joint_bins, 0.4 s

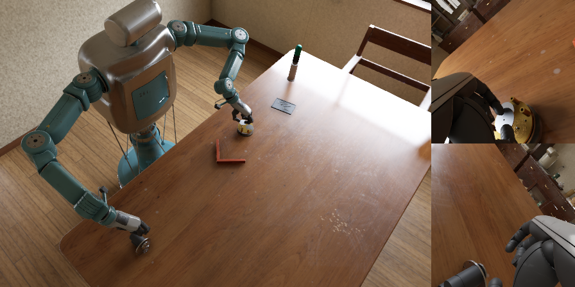R joints 96 73 -94 76 -68 50 144, 558 -469 907, 0 0 -100, 87 50 0, 28, tips 16 17 107, 16 77 108, 6 44 74. L joints 77 57 -91 123 30 -83 96, 482 259 821, 0 1 -100, -93 -38 0, 8, tips 17 -30 106, 18 -64 108, 6 -44 73. Torso joints 253. Base. Camera 1081 -639 2031, -40 47 -79, 75 66 1

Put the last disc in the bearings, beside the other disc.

128 128 128 129 128 128 128 75 128 128 128 128 128 128 128 128 128 127 122 116 124 115 127 130 21 128 128 128 128 128 128 128 128 128 127 128 128 128
